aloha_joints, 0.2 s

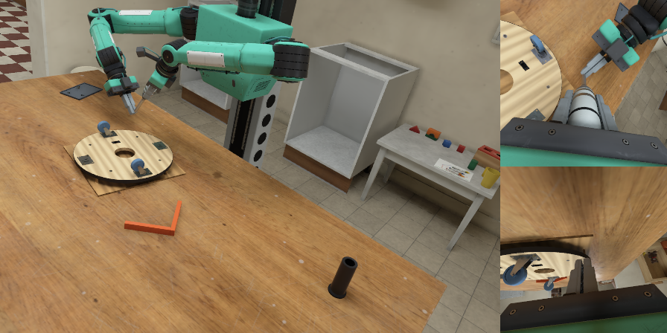R joints 70 56 -83 121 -81 48 -36, 475 -103 83, 0 71 -71, -100 0 1, 2. L joints 111 33 -109 118 -70 43 22, 475 -16 193, 0 -55 -83, -82 -48 32, 35. Torso joints 537. Base. Camera 1305 999 752, -71 -47 -52, -63 75 19
[1.938, 0.575, -1.901, 2.064, -1.226, 0.751, 0.379, 0.32, 1.217, 0.986, -1.454, 2.111, -1.406, 0.837, -0.628, 0.01, 0.537, 0.000, 0.000, 0.000]

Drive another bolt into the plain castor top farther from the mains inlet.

[1.926, 0.582, -1.893, 2.069, -1.239, 0.752, 0.320, 0.00, 1.216, 0.986, -1.452, 2.112, -1.402, 0.834, -0.631, 0.00, 0.537, 0.000, 0.000, 0.000]
